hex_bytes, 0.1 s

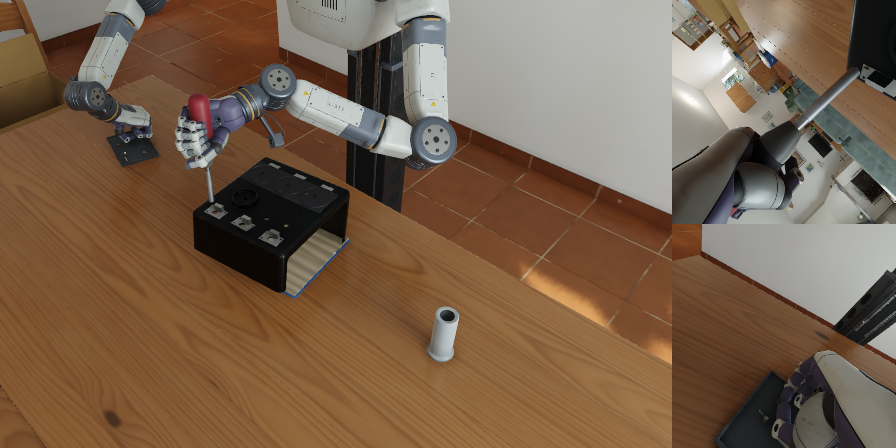R -534 852 1301, -11 99 13, 73 -1 68, 0, tips 17 39 106, 19 54 108, 6 43 74, -10 40 66, -21 39 60. L -253 570 810, -22 4 -98, 95 -20 -22, 0, tips 36 -58 106, 20 -34 73, 6 -35 74, -9 -30 72, -21 -28 70. Base. Camera 1611, 0 66 75, 100 0 0

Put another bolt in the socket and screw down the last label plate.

800800800800800800FF27F982E7F38008008008048017F48008008007FE8017F3800800800800800800FFF800800800800800800800800800800800800800800800800800800
